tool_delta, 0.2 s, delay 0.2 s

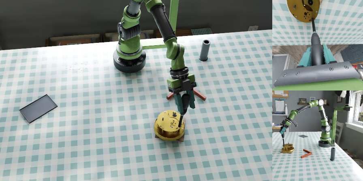R 187 998 766, 22 82 -53, 92 0 39, 39. Camera 1974, 0 76 65, 100 0 0

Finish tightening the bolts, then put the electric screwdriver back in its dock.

R499501499500500500490
